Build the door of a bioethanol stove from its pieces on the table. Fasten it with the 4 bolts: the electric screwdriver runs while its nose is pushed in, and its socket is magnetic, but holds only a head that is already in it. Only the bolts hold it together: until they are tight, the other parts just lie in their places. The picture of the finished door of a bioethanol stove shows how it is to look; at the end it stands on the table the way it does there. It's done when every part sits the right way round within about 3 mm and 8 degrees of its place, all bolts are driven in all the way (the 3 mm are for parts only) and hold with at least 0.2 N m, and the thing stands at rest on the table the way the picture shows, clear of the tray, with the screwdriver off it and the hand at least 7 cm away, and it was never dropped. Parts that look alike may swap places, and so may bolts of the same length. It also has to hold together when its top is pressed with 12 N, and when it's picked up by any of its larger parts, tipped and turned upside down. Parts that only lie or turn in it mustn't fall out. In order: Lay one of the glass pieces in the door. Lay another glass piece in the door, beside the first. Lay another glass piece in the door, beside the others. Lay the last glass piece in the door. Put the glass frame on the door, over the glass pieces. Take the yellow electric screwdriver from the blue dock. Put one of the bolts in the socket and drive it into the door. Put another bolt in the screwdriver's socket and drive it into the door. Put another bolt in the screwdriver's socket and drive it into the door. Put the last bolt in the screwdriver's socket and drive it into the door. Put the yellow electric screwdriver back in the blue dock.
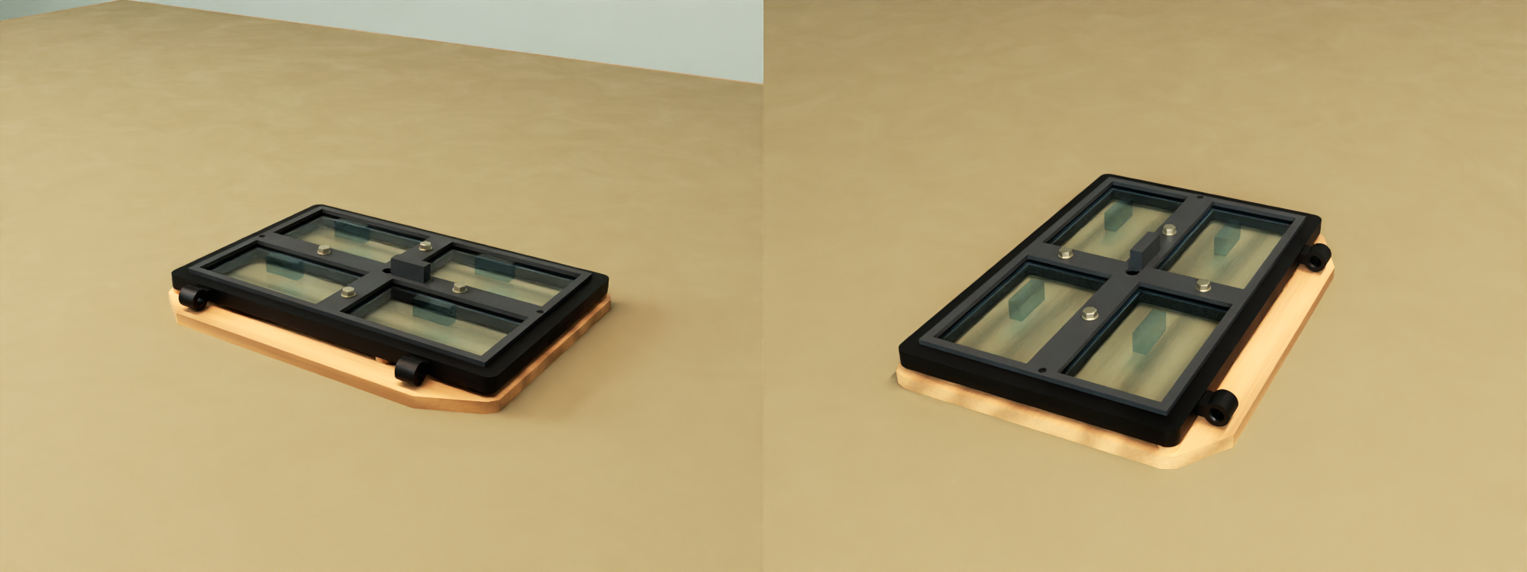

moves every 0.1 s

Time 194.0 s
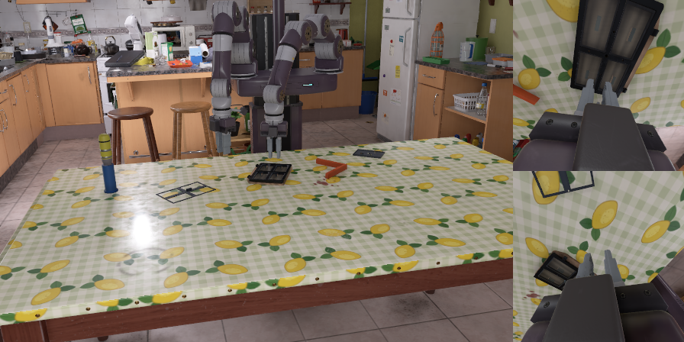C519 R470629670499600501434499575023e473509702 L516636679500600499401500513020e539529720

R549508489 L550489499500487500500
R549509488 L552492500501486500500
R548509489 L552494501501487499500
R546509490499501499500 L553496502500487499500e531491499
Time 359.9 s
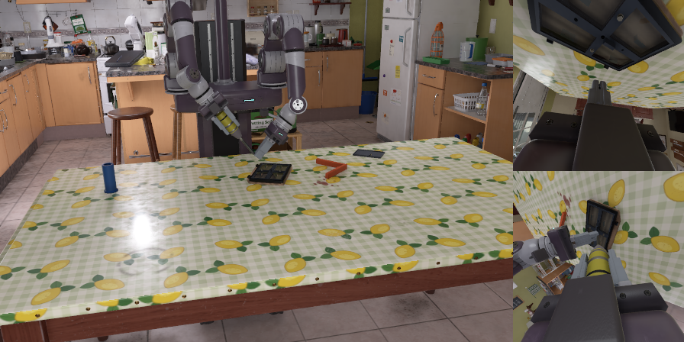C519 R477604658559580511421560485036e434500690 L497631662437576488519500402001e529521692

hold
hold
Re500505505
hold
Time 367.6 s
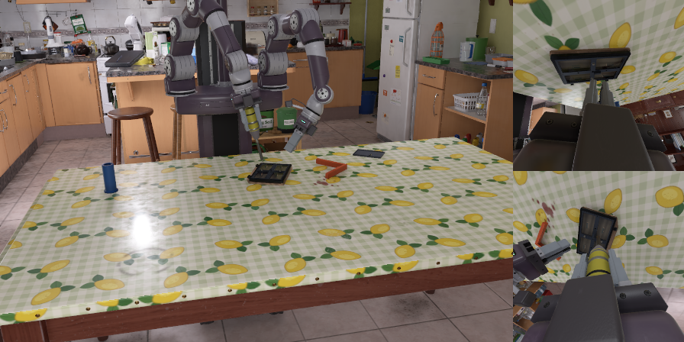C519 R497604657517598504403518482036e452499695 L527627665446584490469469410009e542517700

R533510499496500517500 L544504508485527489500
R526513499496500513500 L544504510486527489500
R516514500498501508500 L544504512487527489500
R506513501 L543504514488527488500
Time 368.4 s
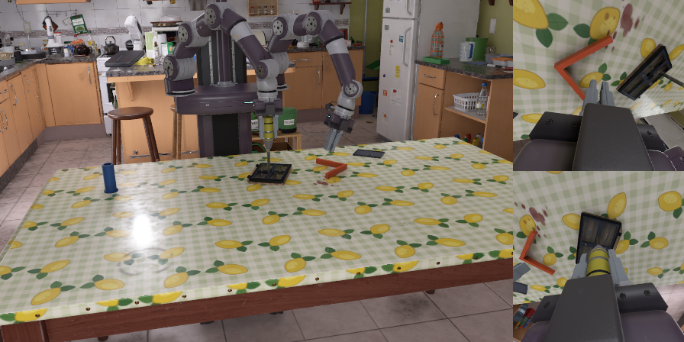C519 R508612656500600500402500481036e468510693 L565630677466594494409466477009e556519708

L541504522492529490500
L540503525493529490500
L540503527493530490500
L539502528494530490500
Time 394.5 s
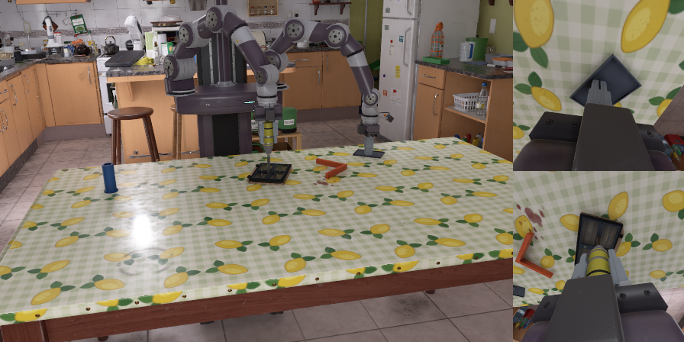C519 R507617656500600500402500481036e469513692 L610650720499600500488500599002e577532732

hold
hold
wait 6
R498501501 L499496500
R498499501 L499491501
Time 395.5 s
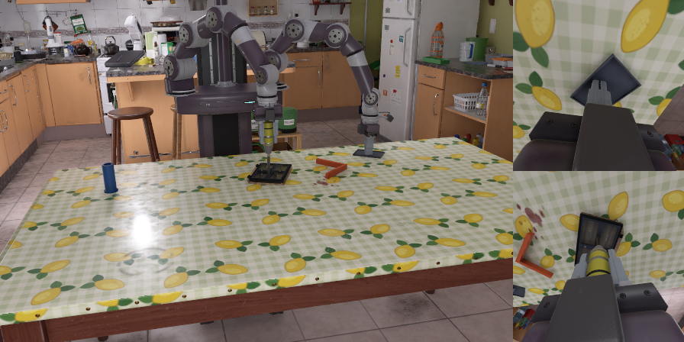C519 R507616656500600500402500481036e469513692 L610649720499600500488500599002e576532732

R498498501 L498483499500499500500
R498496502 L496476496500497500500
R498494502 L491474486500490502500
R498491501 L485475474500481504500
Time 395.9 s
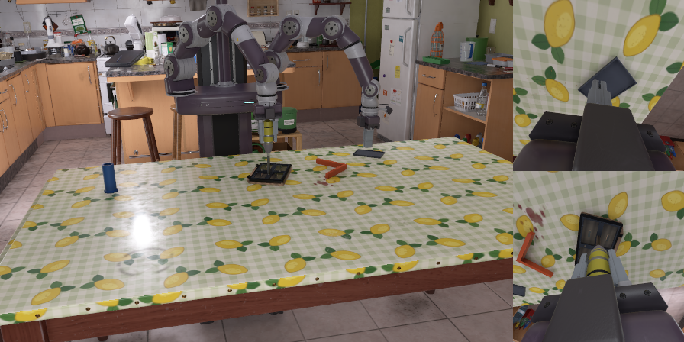C519 R507615657500600500402500481036e468512692 L608639716498600500477499597002e573525731

R498488501 L479480466500474506500
R499487501 L475488463500471507500
R499486501 L473494462501470507500
R497485501500500499500 L471496464501470508500
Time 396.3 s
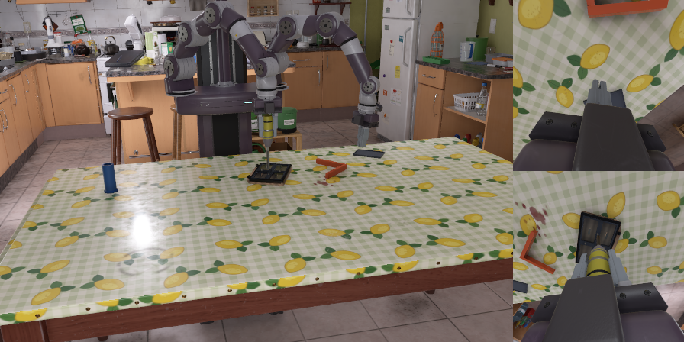C519 R507610657500600500402500481036e467509694 L597635700489599500439494579002e568522722

R492485500500500497500 L469498466502470508500
R488486501501500495500 L468499467502470507500
R485487501502500493500 L466498468503470507500
R483489501502500492500 L465497470504470508500
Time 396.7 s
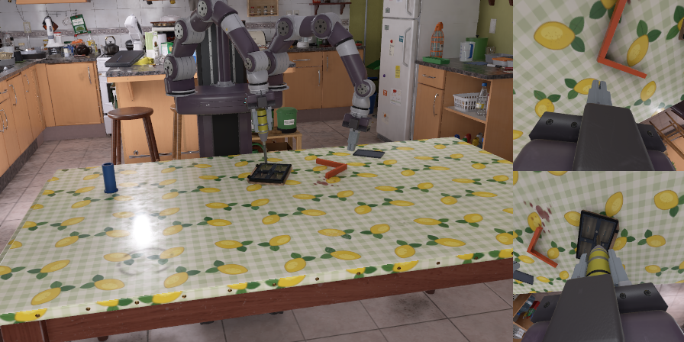C519 R502605657509600501402509481036e461504695 L584634686480598497412483545002e564522714

R482490501501500492500e479491504 L464498472505470509500
R482493502501500492500 L463498474505471509500
R482492502502500492500 L461498476506471509500
R482492502502500491500 L461498477507471509500
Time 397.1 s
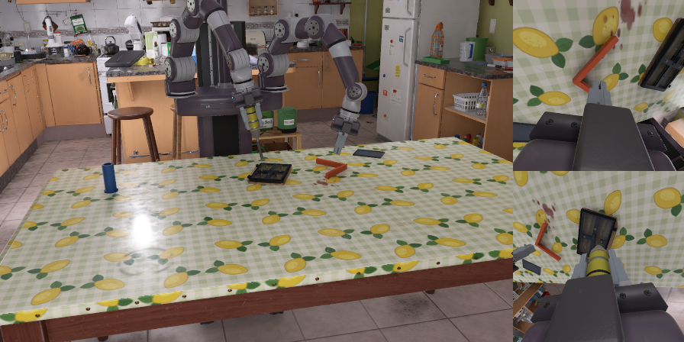C519 R495602657521598503404522482036e452500696 L568634674470595496405470502002e558523708

R482493501502500491500 L460498480508472509500
R481494501502500491500 L458497482508471509500
R481494501502500491500 L457497483509471509500
R481494502502500491500 L458497485510472510500
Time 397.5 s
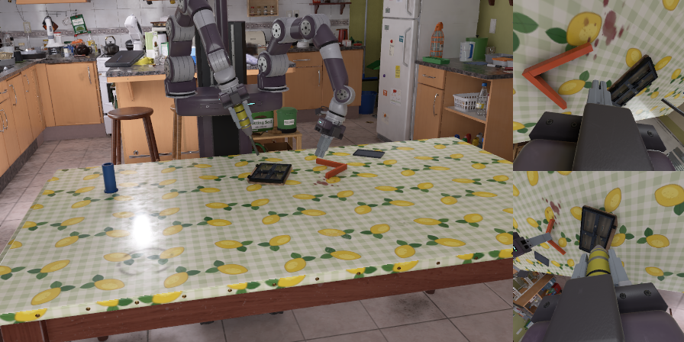C519 R487600657535593506408536483036e444497697 L551633666461592494417462459002e552522702

R480494502502500492500 L458497487510473510500
R481494501501500492500 L457498489511473509500
R482495502502500492500 L456498491512473510500
R483495501502500492500 L456497493513473510500
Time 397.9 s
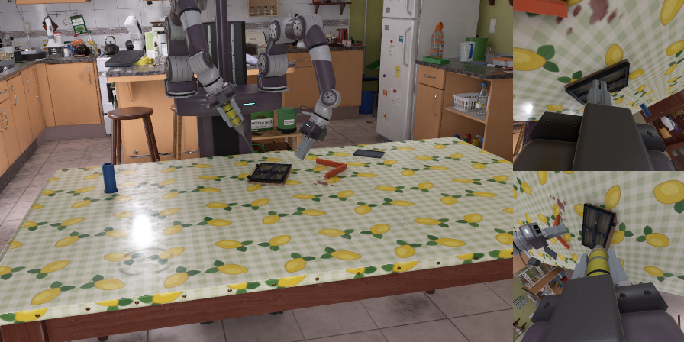C519 R480598657547588508414548484036e437496697 L532632661452587492446463424002e545522698

R484496501501500493500 L457497496513474510500
R486496502501500494500 L457498498514474510500
R488497502501500494500 L457498501514475510500
R490499502501500494500 L456498503515475510500
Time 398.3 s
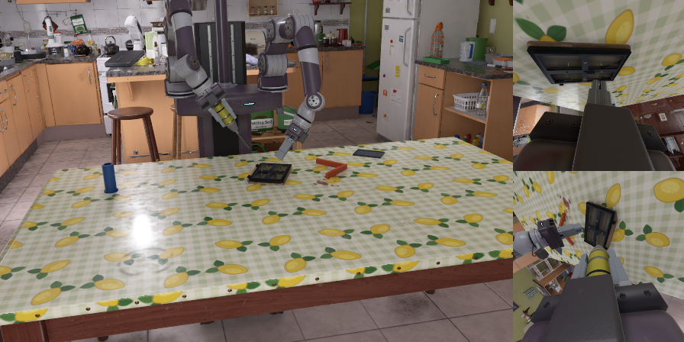C519 R474597657555583510419556485036e432497696 L514631661444582490483477404002e538522695

R494500502501500496500 L459498503515476510500
R498502502501501498500 L463498504514479509500
R500503502 L470498505512483507500
R501502502500500499500 L478498505509487506500
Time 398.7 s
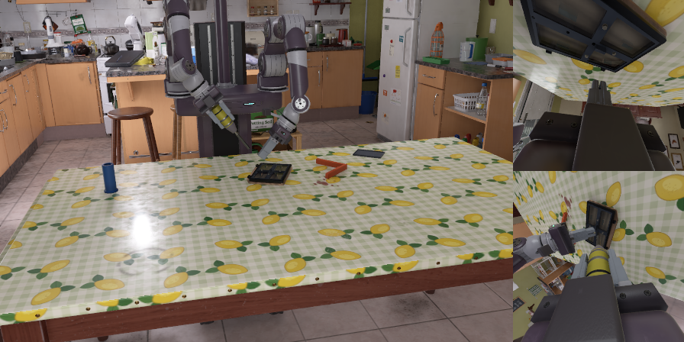C519 R473599658558581510420559486036e431498695 L499631662438578489513496401002e530522693

R501500501 L486499504506492504500
hold
R500499501
hold
hold
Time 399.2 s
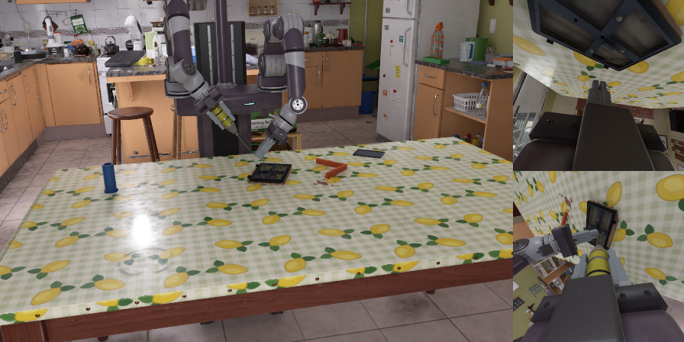C519 R474599658558581510421559485036e431498694 L497631662437576489518500402002e529522693

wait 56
R502501502
R505505502
R506506502
R505505502
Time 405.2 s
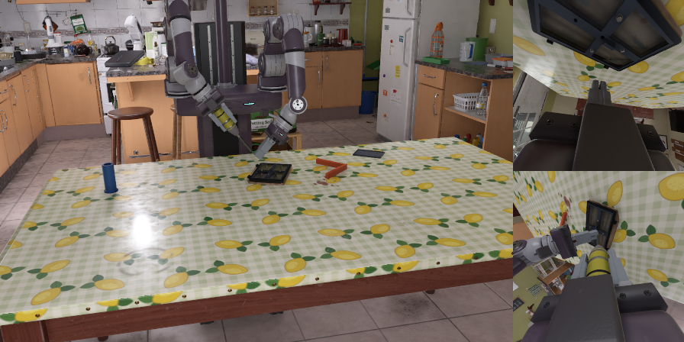C519 R475601658558581510421559486036e432500693 L497631662437576489518500402002e529522693

R504504503
R502502502 L500498501
R501500501
hold
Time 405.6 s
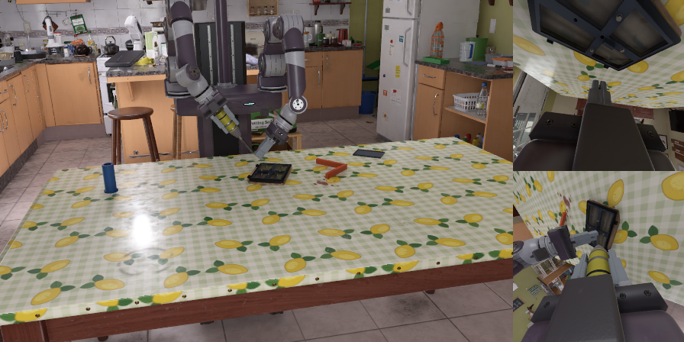C519 R477603658558581510421559485036e433501693 L497630662437576489518500402002e529522693

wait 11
R500499501
R501499501
R501499501
R501499501498497499500
R501500500494491499500
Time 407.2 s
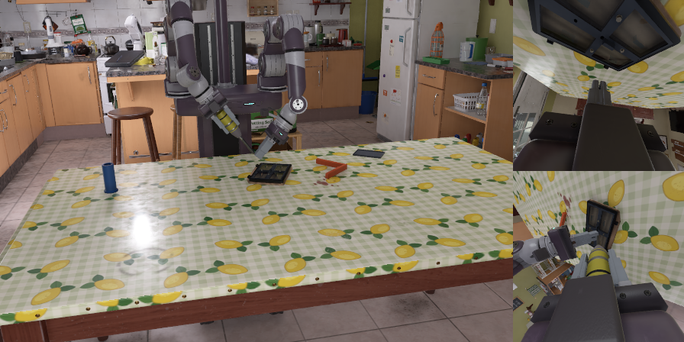C519 R477603658558581510421559484036e433501692 L497631662437577489518500402002e529522693

R501500501490486498500
R501499502489485498500
R500499503489485498500
R500499503489485497500
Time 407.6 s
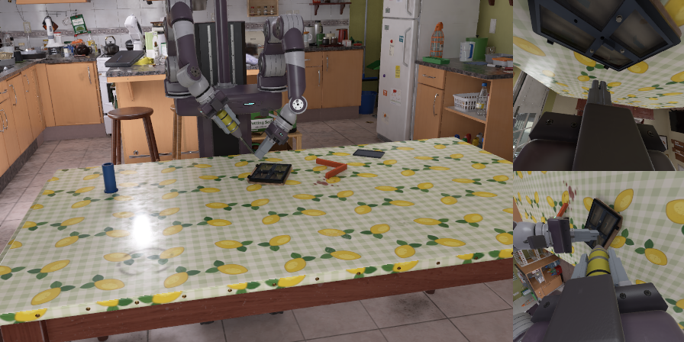C519 R477603658558581510429556458036e433501693 L497631662437577489518500402002e529522693

R499500502489485497500
R500500501489484498500
R500500500489484498500
R501499500489485498500
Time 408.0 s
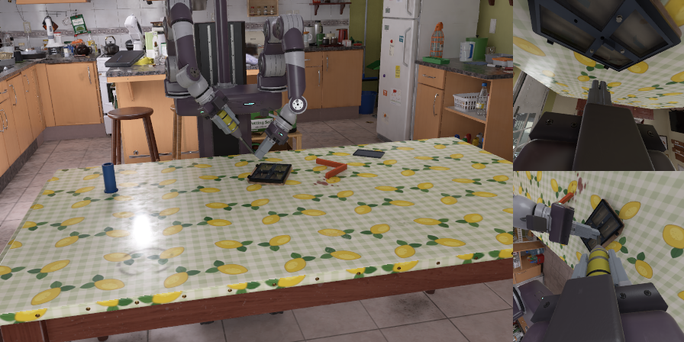C519 R477603658559580510444550434036e433502693 L497631662437577489518500402002e529522693

R502498502489485498500
R501498503489485498500
R500499503489485498500
R499500502489485498500 L499499501500499500500
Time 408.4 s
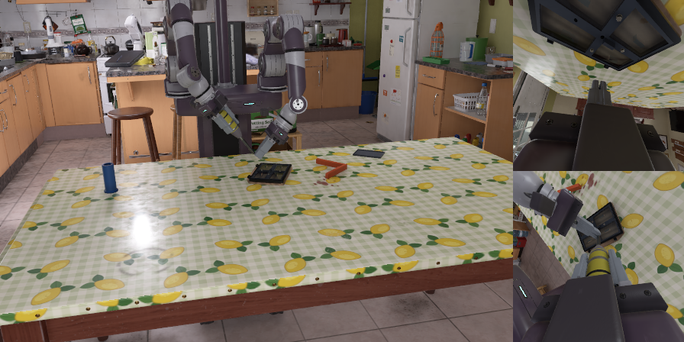C519 R478603659559580510462538416036e432503695 L497630662437576489518500402002e529522693

R499500501490484498500
R501500500490484498500 L500499501
R502500500493491499500
R502499502502503500500
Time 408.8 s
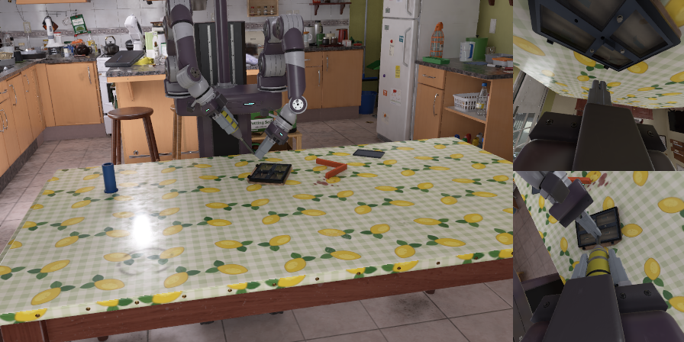C519 R478604658559580511481527406036e433504695 L497631662437577488519500402001e529522693

R502499502508512501500
R501500503511515502500
R499500502512516502500
R499501501512516502500
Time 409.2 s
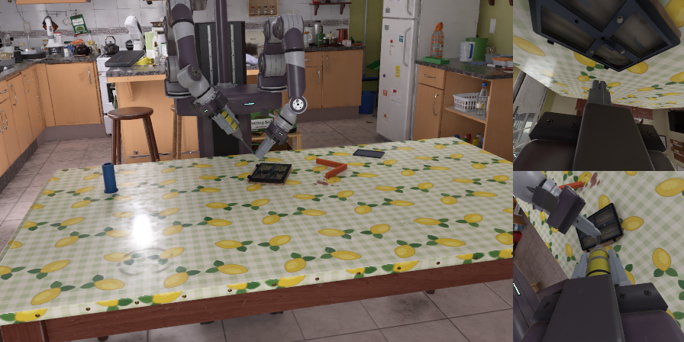C519 R478604659559580510462538416036e433503694 L497631662437577488519500402001e529522693

R500500500512516502500
R501500500511515502500
R502499501511515502500
R501499502511516502500 L499498501
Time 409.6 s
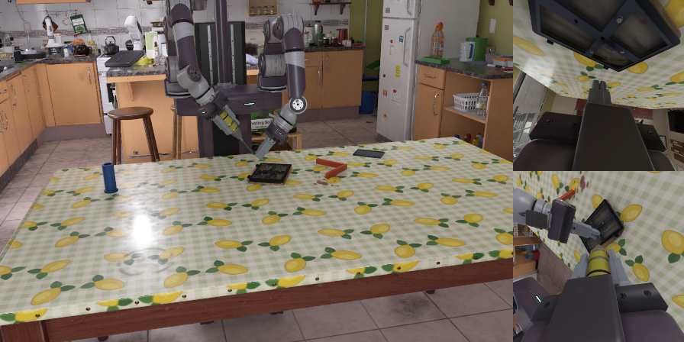C519 R478604658558580511443550434036e433503693 L497631662437577488519500402001e529522693

R500499503511516502500
R499500502511516502500
R500500501512515502500
R500500501512515502500
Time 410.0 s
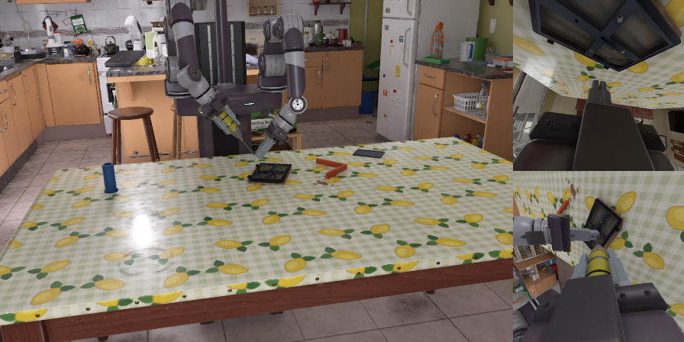C519 R478604659558581510429557458036e433502693 L497631662437577488519500402001e529522693

R501500501511515502500
R501499501511515502500
R500499501509512502500
R500500501505507501500
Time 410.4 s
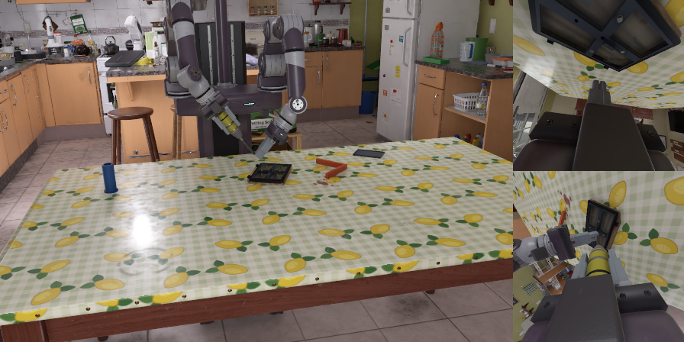C519 R478604658558581510421559483036e433501692 L497631662437577488519500402001e529522693

R500500502
hold
hold
Re499506504
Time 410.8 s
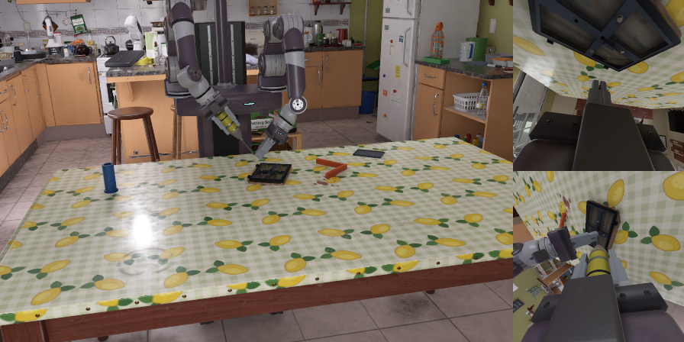C519 R478604658558581510420559486036e433501692 L497631662437577488519500402002e529522693

hold
hold
hold
hold
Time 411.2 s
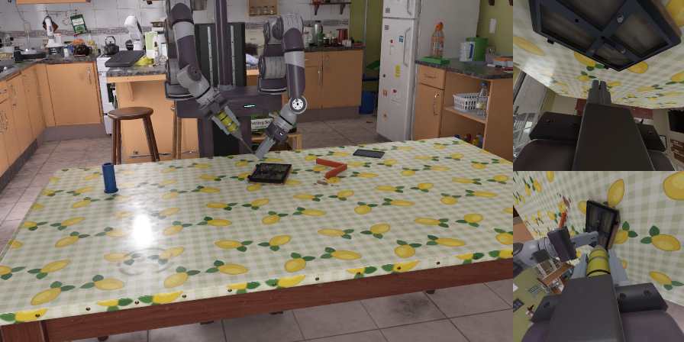C519 R478604659558581510420559486036e433502694 L497631662437577488519500402002e529522694

hold
hold
hold
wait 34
L499499500500500501515
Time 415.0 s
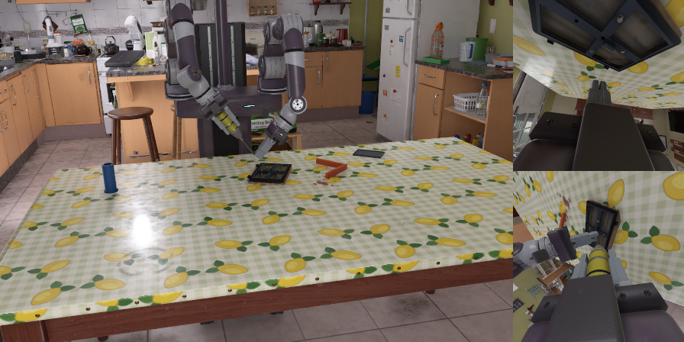C519 R478604658558581510420559486036e433502694 L497631662437577488519500402002e529522694

hold
hold
hold
hold
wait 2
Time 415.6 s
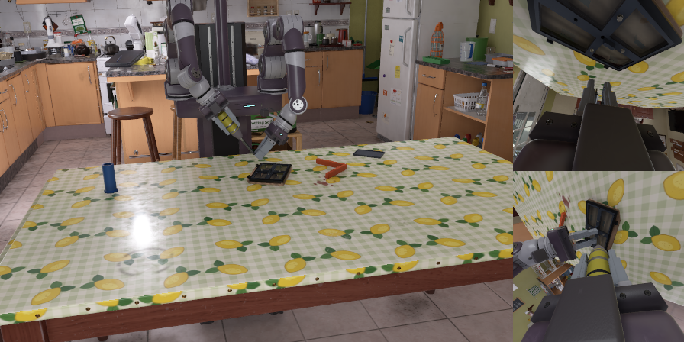C519 R478604659558581510420559486036e433503694 L497631662436576488519501402017e529522694

hold
hold
hold
hold
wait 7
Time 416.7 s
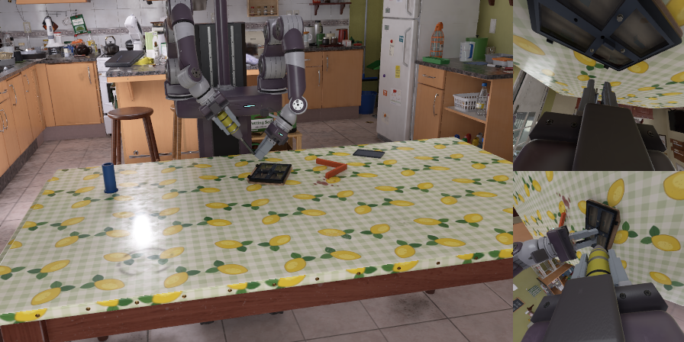C519 R478604659558581510420559486036e433503694 L497631662436576488519501402017e529522694

R498496500 L502497502
R495492500 L504493502
R499489503499500502500 L510490502500499499500
R507489508498500507500 L517488503502498498500
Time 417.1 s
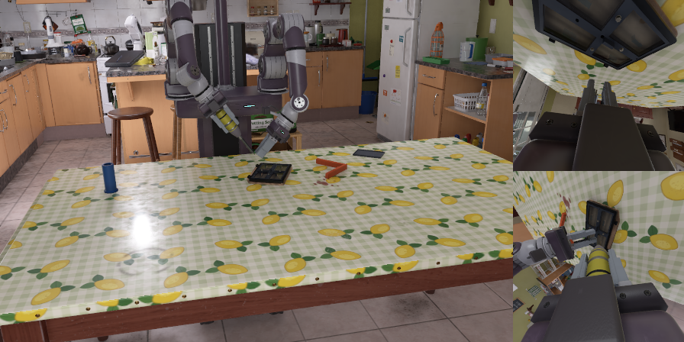C519 R477602659557582510420558486036e433501695 L499628662437576488519501402017e530520695

R520493513497500512500 L528488503504495496500
R533499517497499516500 L539491501507492493500
R540502519497499518500 L546495502510489491500
R542505520496500519500 L550498503511488489500
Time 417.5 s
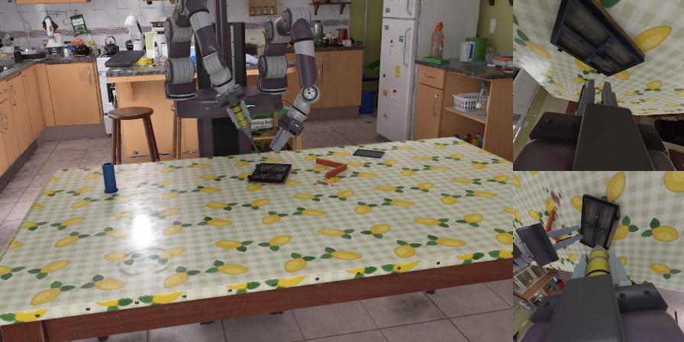C519 R489602665536593506408536482036e443497702 L515625663445583489531508405017e536515699

R541505521496500518500 L550500505511487488500
R540507521497500517500 L550500507510486487500
R535509518497501515500 L550500509510485487500
R529512515497501513500 L550501510509485487500
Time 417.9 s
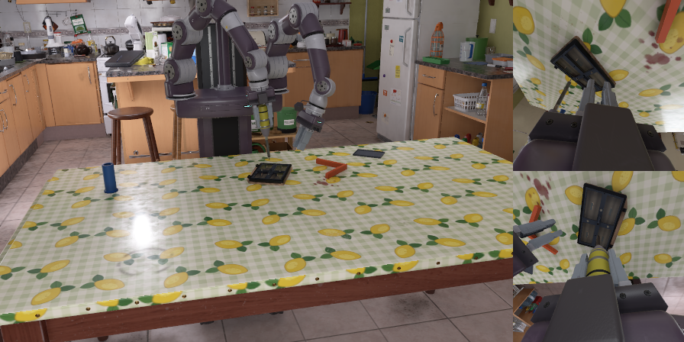C519 R507606674509600501402509481036e461501705 L537625666462592493551515416017e542512702

R519513510498500508500 L550501512508485486500
R508514505500500503500 L549500514507484486500
R500509502 L548499516506484486500
R498503501 L547499518506484486500
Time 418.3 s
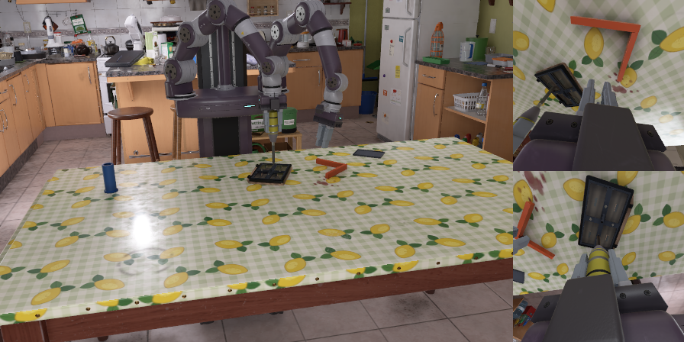C519 R512612676500600500402500481036e469507705 L558625671481598496572511431017e548510705

L543500519505485487500
L537500518504487489500
L529500515503490491500
L520499512502493493500
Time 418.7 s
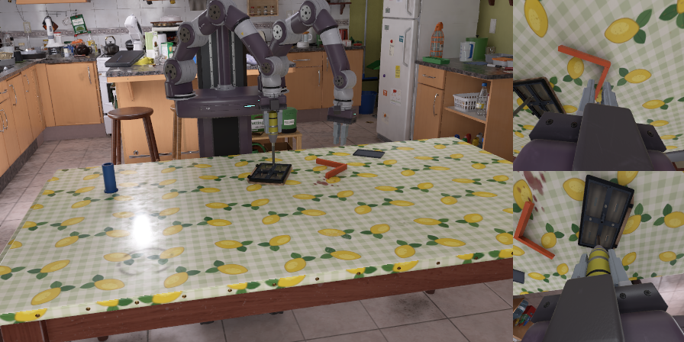C519 R512612676501600500402500481036e469507704 L575626679496600499585503447017e552510709

L510499508501496496500
L503499504
hold
L499499501500500499500
